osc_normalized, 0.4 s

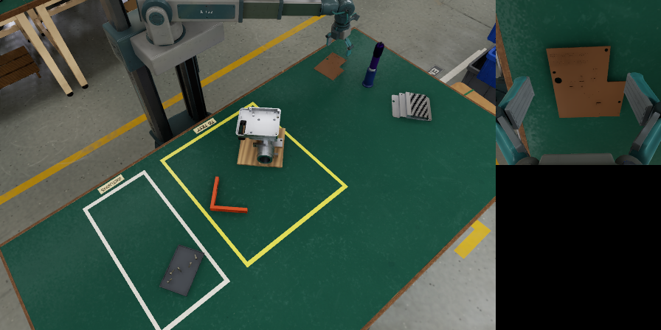R 450 619 62, 0 7 -100, 99 10 0, 95. Base. Camera 1283 -489 1185, -45 31 -84, 62 78 -5

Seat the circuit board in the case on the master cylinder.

[-0.008, 0.050, -0.195, 0.000, 0.000, 0.000, -0.91, 0.000, 0.000, 0.000]
